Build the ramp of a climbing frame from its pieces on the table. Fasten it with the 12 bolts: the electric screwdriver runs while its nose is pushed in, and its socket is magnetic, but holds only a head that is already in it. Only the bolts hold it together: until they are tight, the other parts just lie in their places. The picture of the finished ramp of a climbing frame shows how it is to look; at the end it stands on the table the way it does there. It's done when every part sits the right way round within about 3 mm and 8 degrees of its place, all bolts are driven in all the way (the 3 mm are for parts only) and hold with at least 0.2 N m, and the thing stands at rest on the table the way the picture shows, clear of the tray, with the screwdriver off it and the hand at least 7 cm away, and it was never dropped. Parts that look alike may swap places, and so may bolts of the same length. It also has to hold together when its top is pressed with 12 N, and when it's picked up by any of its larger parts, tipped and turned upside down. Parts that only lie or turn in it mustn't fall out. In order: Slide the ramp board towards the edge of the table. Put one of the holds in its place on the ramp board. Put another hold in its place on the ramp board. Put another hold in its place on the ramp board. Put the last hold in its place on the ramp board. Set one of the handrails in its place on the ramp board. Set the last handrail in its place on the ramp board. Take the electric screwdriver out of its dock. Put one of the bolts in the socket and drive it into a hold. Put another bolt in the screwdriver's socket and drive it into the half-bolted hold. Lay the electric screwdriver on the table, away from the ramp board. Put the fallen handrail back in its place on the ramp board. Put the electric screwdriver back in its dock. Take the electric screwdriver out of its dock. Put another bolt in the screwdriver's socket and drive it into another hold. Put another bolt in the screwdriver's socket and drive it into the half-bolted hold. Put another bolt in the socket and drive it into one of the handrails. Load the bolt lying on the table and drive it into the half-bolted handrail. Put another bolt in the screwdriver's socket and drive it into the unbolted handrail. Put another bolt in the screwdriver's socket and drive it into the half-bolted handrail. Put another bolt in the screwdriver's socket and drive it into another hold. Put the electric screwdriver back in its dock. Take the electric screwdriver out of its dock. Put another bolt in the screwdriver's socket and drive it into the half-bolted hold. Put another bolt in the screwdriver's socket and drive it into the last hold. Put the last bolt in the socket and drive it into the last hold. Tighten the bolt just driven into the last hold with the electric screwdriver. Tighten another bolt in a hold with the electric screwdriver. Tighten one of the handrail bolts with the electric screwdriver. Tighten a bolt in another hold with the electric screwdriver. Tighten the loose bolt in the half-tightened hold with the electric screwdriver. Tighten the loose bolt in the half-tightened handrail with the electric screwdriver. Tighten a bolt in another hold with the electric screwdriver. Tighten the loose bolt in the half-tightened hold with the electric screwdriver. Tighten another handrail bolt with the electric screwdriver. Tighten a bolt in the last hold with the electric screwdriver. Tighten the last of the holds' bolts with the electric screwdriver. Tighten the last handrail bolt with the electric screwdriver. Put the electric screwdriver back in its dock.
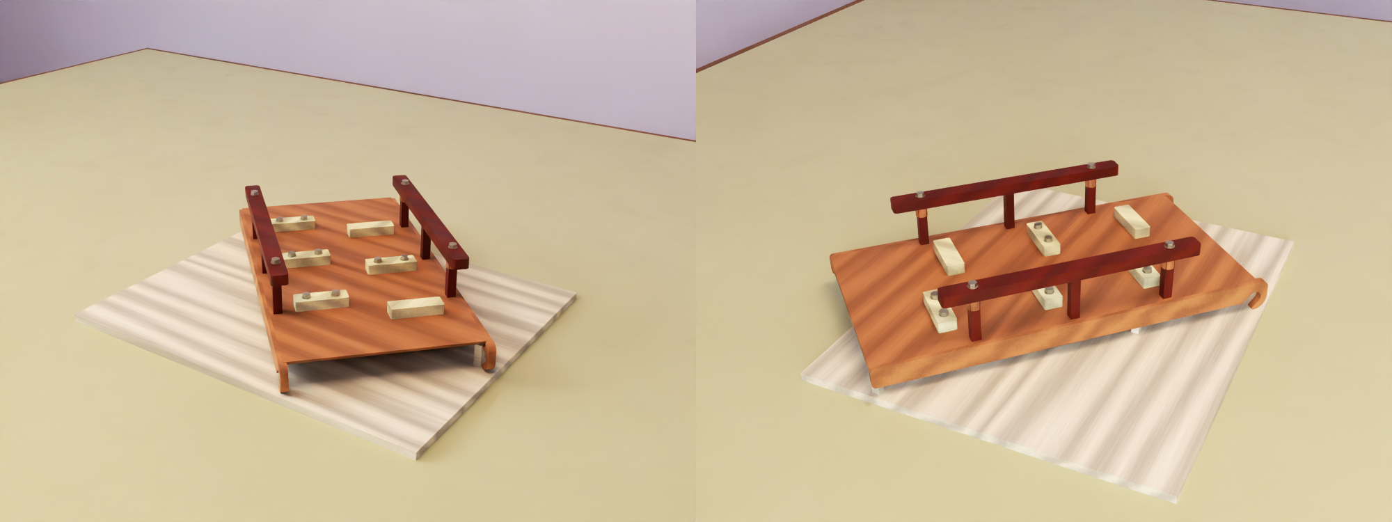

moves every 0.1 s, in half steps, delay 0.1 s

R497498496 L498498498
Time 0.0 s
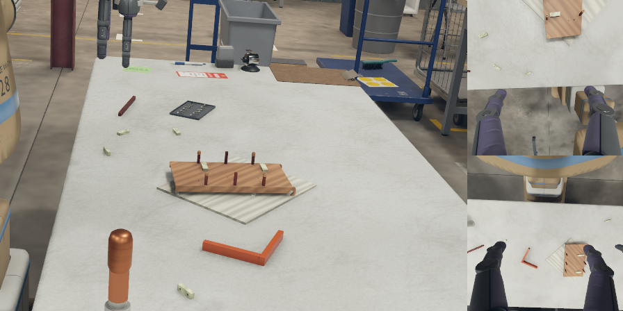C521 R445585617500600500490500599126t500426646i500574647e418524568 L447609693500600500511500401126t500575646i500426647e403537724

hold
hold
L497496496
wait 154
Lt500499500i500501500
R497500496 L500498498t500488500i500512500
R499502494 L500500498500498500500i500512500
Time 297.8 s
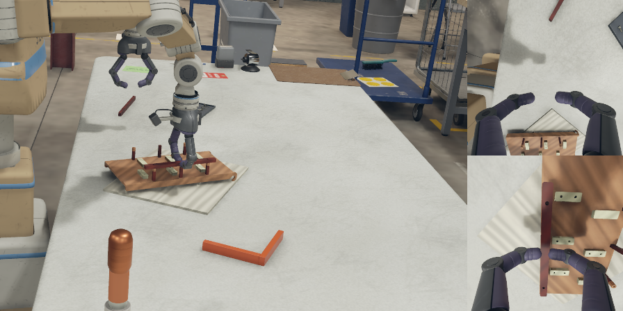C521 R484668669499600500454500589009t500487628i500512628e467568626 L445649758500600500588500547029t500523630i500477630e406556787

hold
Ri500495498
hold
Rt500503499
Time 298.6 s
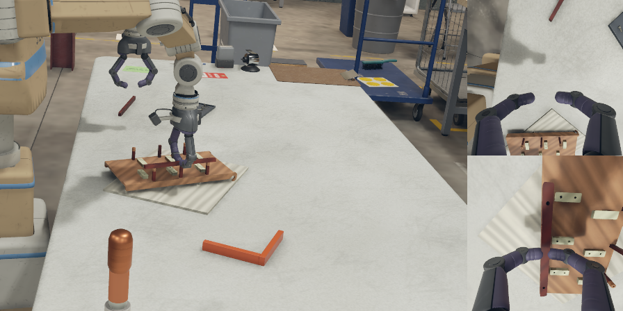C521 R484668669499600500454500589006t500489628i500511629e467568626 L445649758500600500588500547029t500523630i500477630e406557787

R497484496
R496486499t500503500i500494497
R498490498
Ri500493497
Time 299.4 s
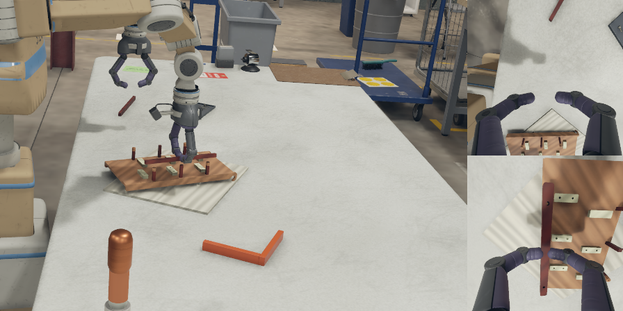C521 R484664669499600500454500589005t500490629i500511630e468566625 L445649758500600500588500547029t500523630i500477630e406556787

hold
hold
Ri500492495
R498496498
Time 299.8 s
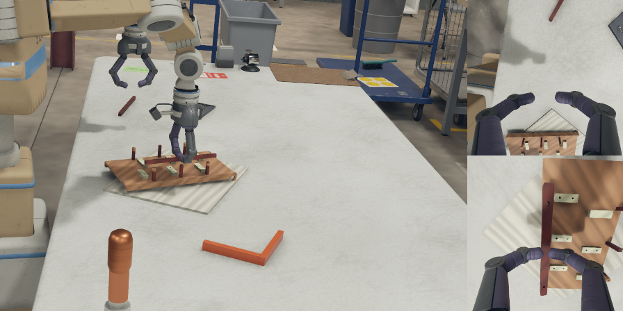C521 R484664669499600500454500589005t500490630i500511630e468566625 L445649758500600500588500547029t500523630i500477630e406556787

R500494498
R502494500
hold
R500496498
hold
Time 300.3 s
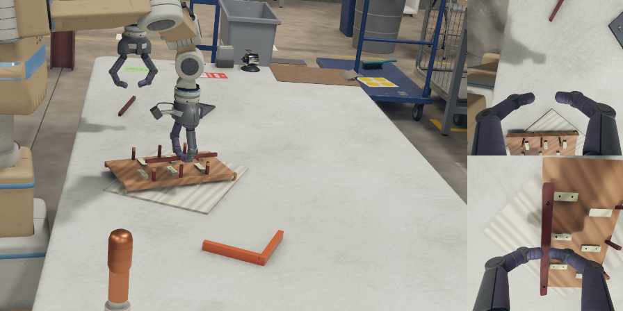C521 R485664670499600500454500589005t500490630i500511630e467566626 L445649758500600500588500547029t500523630i500477630e406556787

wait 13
Ri500491494
hold
hold
hold
hold
Rt500503499
hold
hold
hold
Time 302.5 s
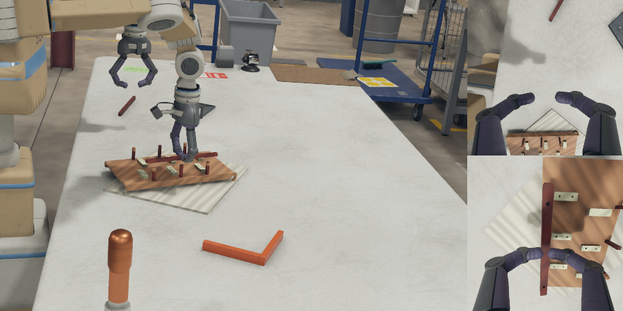C521 R485664670499600500454500589005t500489630i500511630e467566626 L445649758500600500588500547029t500523630i500477630e406556787

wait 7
R497500496
R497504496
R499510496
R499514496
R497514496
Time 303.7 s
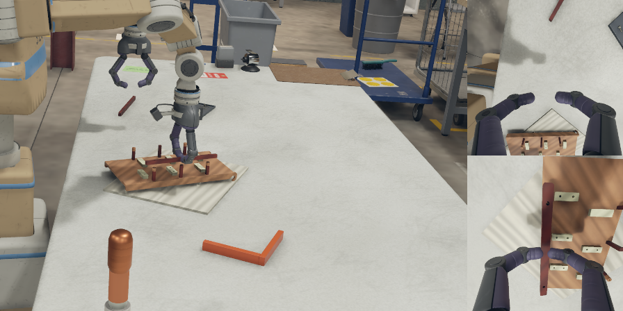C521 R485665670499600500454500589005t500489630i500511630e467567626 L445649758500600500588500547029t500523630i500477630e406556787

R498510498
R498504498
Ri500492495
hold
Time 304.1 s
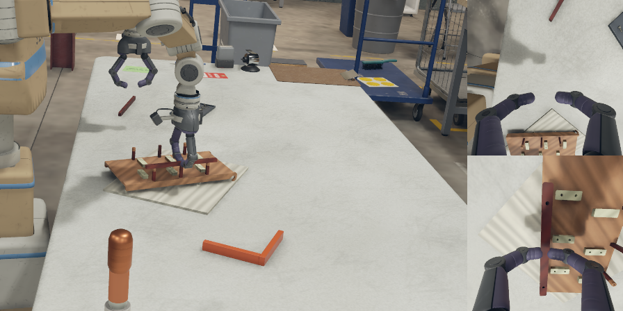C521 R485667670499600500454500589005t500489630i500511630e467569626 L445649758500600500588500547029t500523630i500477630e406556787

hold
hold
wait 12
Rt500504498
hold
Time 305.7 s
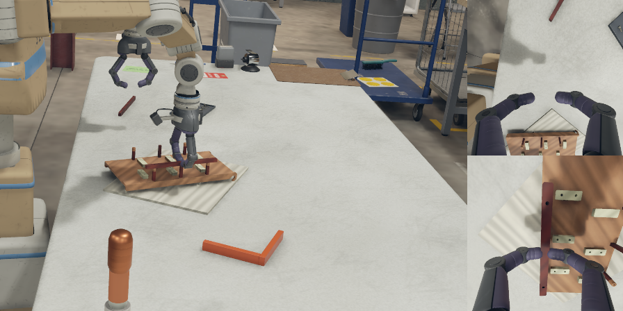C521 R485667670499600500454500589005t500489630i500511629e467569626 L445649758500600500588500547029t500523630i500477630e406557787

hold
hold
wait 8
Rt500502499i500495497
Rt500501500i500499500
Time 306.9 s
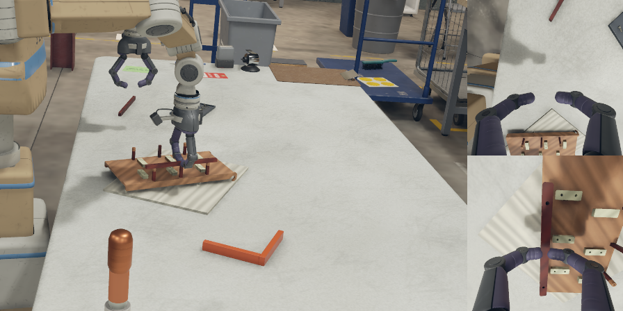C521 R485667670499600500454500589005t500489629i500511629e467569626 L445649758500600500588500547029t500523630i500477630e406557787

Rt500498500i500502500
Rt500496500i500504500
hold
Rt500498500
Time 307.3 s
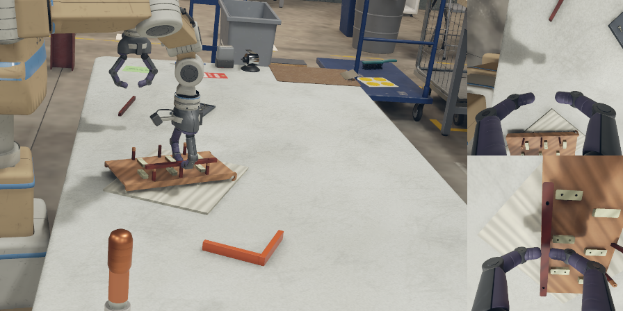C521 R485668670499600500454500589011t500486630i500513629e467569626 L445649758500600500588500547029t500523630i500477630e406557787

Rt500499500
Ri500501501
Rt500496500i500503501
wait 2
Ri500502500
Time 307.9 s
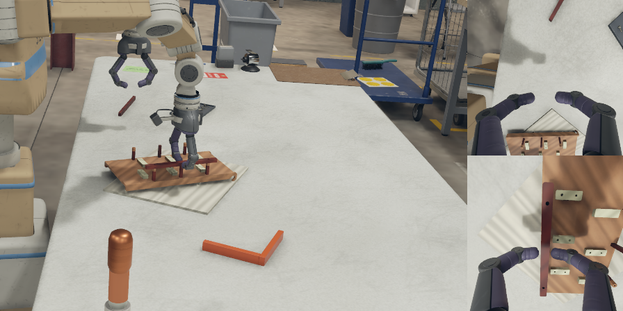C521 R485668670499600500454500589017t500483630i500516630e467569626 L445649758500600500588500547029t500523630i500477630e406556787

Rt500497500i500504500
hold
hold
hold
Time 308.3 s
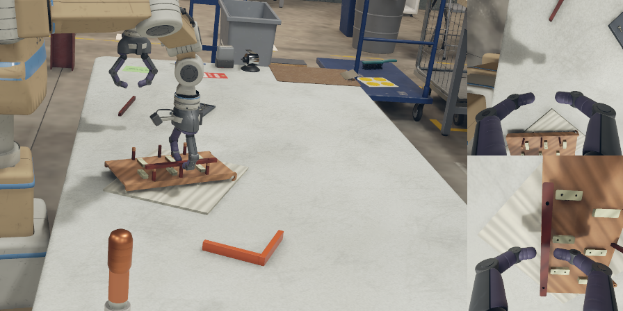C521 R485668670499600500454500589026t500478629i500521630e467569626 L445649758500600500588500547029t500523630i500477630e406556787

R497496496i500501500
R497492496
R497484496t500498500i500502500
R497476496
R497472496
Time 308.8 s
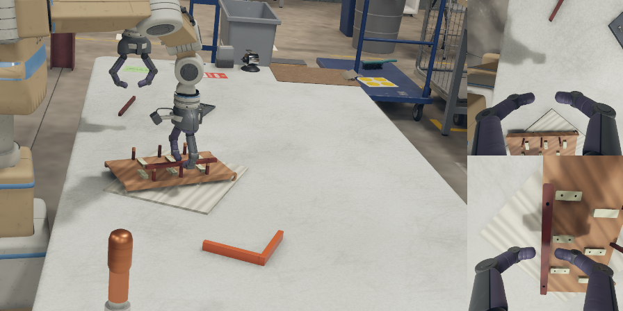C521 R485667669500600500454500589028t500478630i500522630e467568626 L445649758500600500588500547029t500523630i500477630e406556787

R497468496
R498470498
R498476498
R500484500
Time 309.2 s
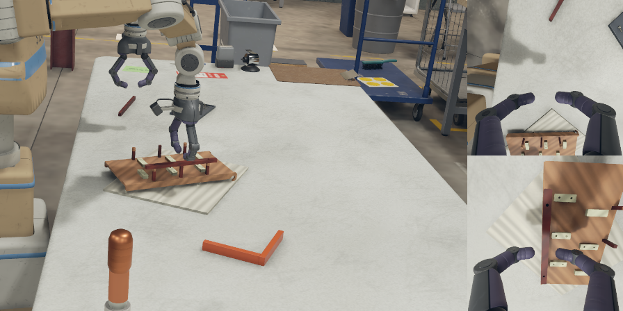C521 R485662669500600500454500589030t500476629i500523630e468564625 L445649758500600500588500547029t500523630i500477630e406556787

R500492498
hold
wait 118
R497496496 Lt500503500i500498500
R499496492 L498498502
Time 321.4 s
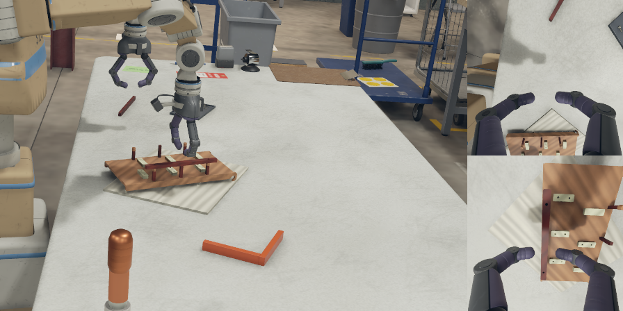C521 R485659670499600500454500589030t500476629i500523630e468563625 L445649758500600500588500547029t500523630i500477630e406556787

R499494484 L496500513500504500500
R498490468 L493504530500510500500
R498486445 L490506553500518500500
R498482423 L487510580500524500500
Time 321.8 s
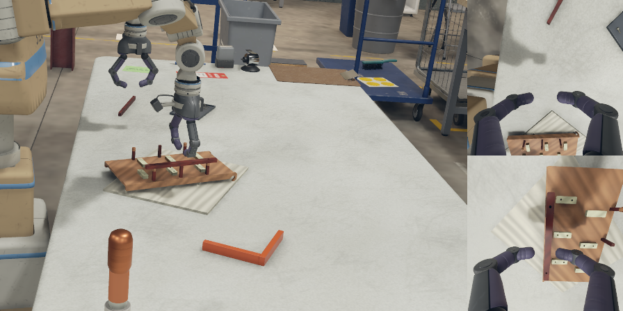C521 R485659668499600500454500589030t500476629i500523630e469562621 L445650760500600500589500546034t500526630i500475631e404557789

R497480409e517472419 L486514598502528500500e460506528
R494478405 L485516605502530500500
R495476401 L486518610502534500500
R495478399 L486520609500534500500
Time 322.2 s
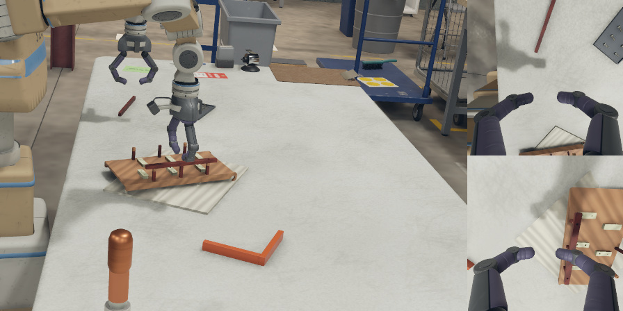C521 R485655650500600500454500589030t500476629i500523630e472556605 L442653780500600500596500527034t500526630i500475631e396558795

R497476399 L486518610502534498500e480524512
R495480401 L486518609502532498500e487532509
R496484413e484486428 L486520598502530500500
R498486425 L488522588502528500500e514534497
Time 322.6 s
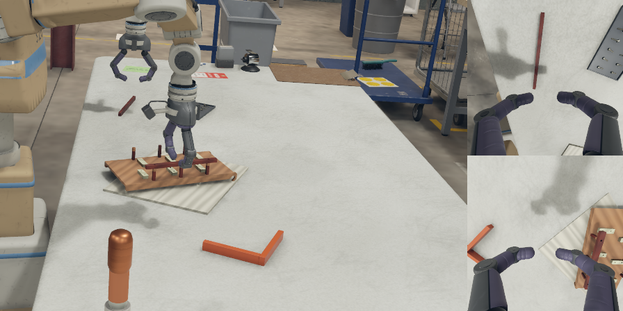C521 R484651630500600500454500589030t500476629i500523630e471553585 L440658803500600499600500504034t500526630i500475631e391563798

R501488449 L492526563504520499500
R500494467 L491538536502512500500
R499498484 L497538515
L497532505
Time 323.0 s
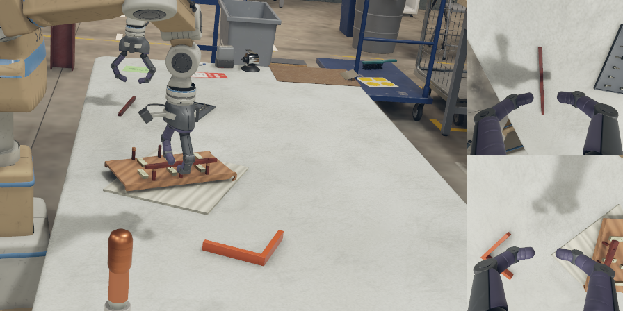C521 R484649619500600500454500589030t500476629i500523630e468551575 L438664817499600500599501489034t500526630i500475631e394569797

L498522498
hold
L500502498
hold
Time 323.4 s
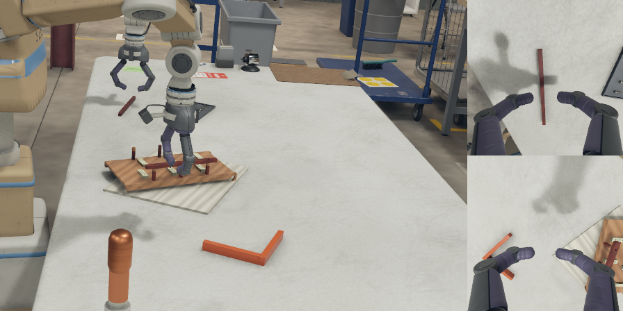C521 R484649618499600500454500589030t500476629i500523630e468551574 L438670818499600500599501488034t500526630i500475631e395572796

hold
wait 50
L497496496
L495500495
L492504491
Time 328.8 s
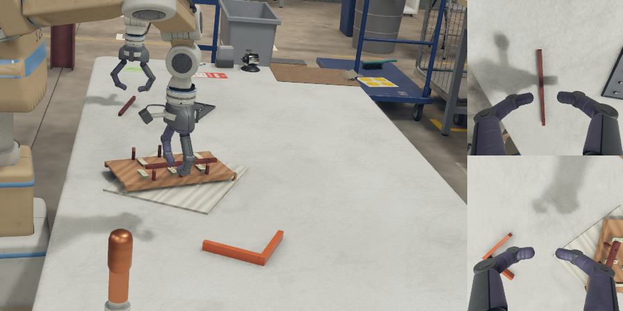C521 R484649618499600500454500589030t500476629i500523630e468551575 L438670818500600500599500488034t500526630i500475631e395572796

L484518483
L477532474500502500500
L475538474
L482534481
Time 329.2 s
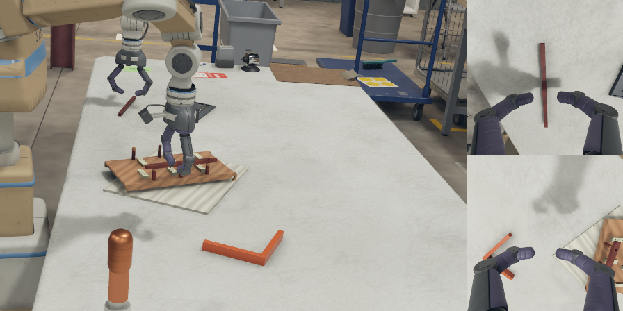C521 R484649618499600500454500589030t500476629i500523630e468551575 L436673816499600500599501488034t500526630i500475631e392574797

L490528488
L495524495
L497516496
L498508498
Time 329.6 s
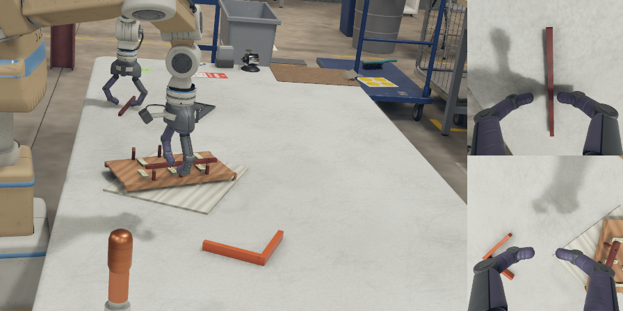C521 R484649618499600500454500589030t500476629i500523630e468551575 L433681813499600500599501487034t500526630i500475631e392578797

L500502498
hold
Lt500500501
Li500500501
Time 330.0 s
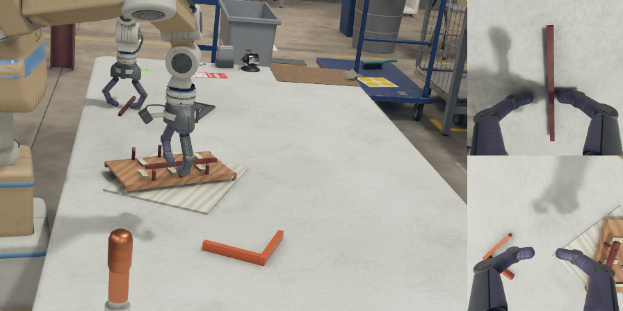C521 R484649618499600500454500589030t500476629i500523630e468551575 L433683813499600500599501487034t500526629i500475630e392579797

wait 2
Li500500501
L498496498
L498488498
L497480496i500500501
L491482498
L482490499
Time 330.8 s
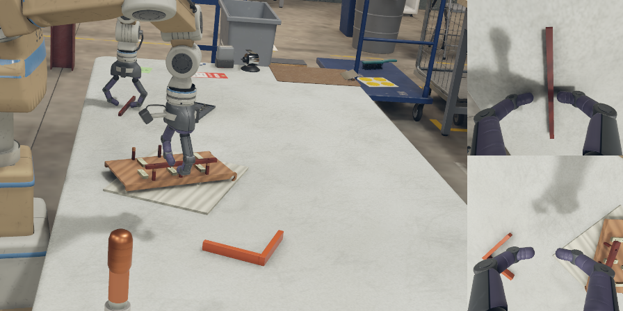C521 R484649618499600500454500589030t500476629i500523630e468551575 L433681813500600500599500487034t500526630i500475631e391577798

L478494502
L480496502
L484496501
L487496498
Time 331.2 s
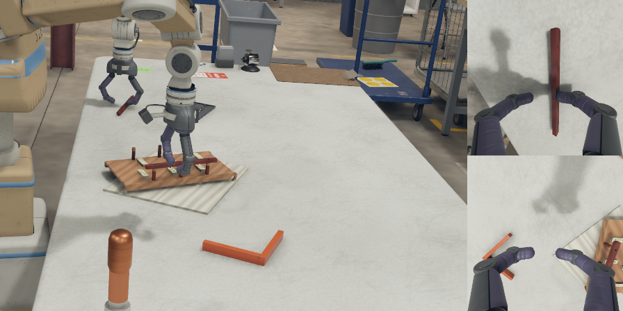C521 R484649618499600500454500589030t500476629i500523630e468551575 L430680813500600500599500487034t500526630i500475631e388576799

Li500500499
L498494498
L507492497
L515490495
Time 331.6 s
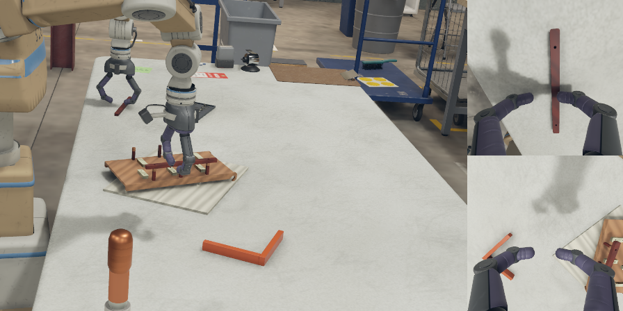C521 R484649618499600500454500589030t500476629i500523630e468551575 L428680814500600500599500487034t500526630i500475631e386576800

L519492494
L515494495
L507496497
L502496498
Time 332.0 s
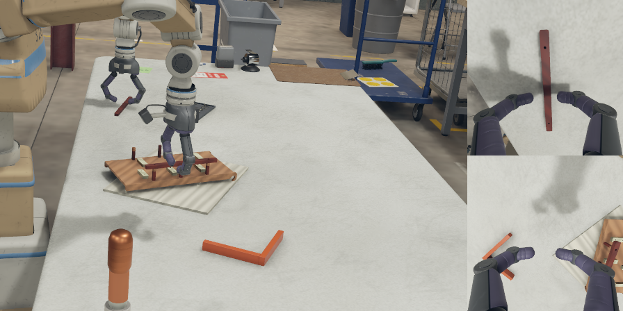C521 R484649618499600500454500589030t500476629i500523630e468551575 L432679813500600500599500487034t500526630i500475630e390576798

hold
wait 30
Lt500495499i500505500
L498506498502498500500
L498514498t500500499i500501500
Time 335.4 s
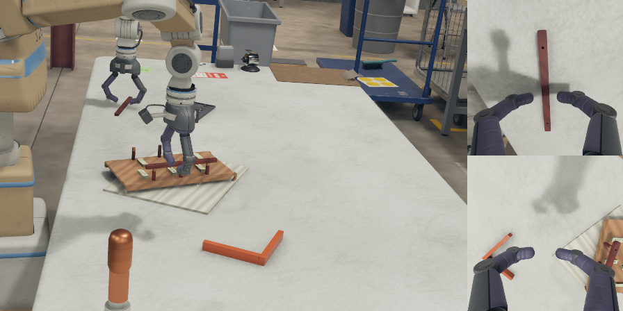C521 R484649618499600500454500589030t500476629i500523630e468551575 L432679813500600500599500487032t500525630i500476630e390576798

L500516498500498500500t500499500i500503499
L500512498t500497499i500506498
L498506498t500495498i500507497
Lt500495499i500506498
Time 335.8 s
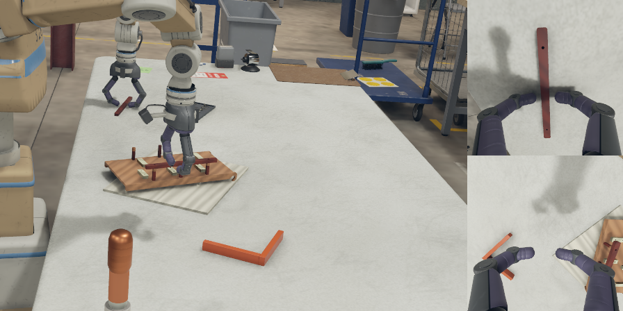C521 R484649618499600500454500589030t500476629i500523630e468551575 L432682813499600500599501489024t500521629i500480630e391578797

Lt500501501i500497502
Lt500498502i500500503
Lt500501501i500500502
Lt500499500i500505499
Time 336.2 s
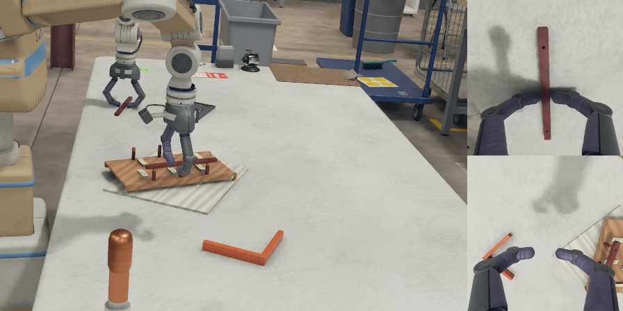C521 R484649618499600500454500589030t500476629i500523630e468551575 L432683813499600500599501489018t500518629i500483630e391579797

Lt500496498i500508496
Li500508497
L500498498t500496499
Lt500497499i500504499
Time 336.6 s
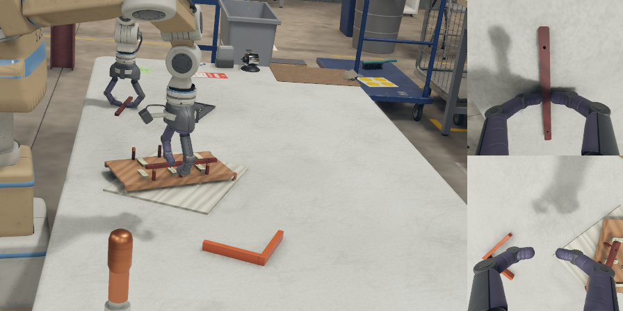C521 R484649618499600500454500589030t500476629i500523630e468551575 L432683813499600500599501489010t500515628i500489628e391579797

Lt500496499i500504499
L498498498i500505498
Li500506498
hold
